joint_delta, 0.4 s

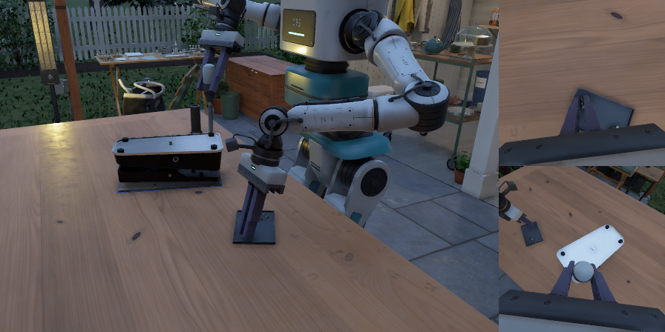R joints 108 33 -94 128 -102 71 -115, 421 -24 1027, 43 28 -86, 55 -84 0, 37. L joints 28 66 -44 106 57 -72 39, 458 388 782, 26 3 -96, 10 -99 0, 11. Torso joints 361. Base. Camera 754 1157 1282, -34 -86 -38, -93 37 0

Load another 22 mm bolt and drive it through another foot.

R496501497502494497502463 L499497498496496503500497 B500500500
